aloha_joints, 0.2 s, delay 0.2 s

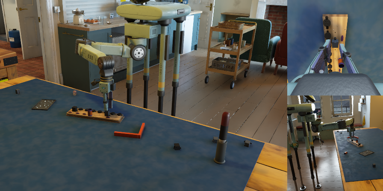R joints 39 98 -90 106 -82 87 140, 698 124 74, 1 0 -100, 95 31 1, 25. Torso joints 619. Base. Camera 1797 1035 707, -79 -49 -37, -53 85 2
[0.679, 1.714, -1.570, 1.858, -1.435, 1.524, 2.435, 0.21, 0.619, 0.000, 0.000, 0.000]

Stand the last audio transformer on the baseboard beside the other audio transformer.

[0.681, 1.722, -1.561, 1.855, -1.425, 1.531, 2.432, 0.21, 0.619, 0.000, 0.000, 0.000]
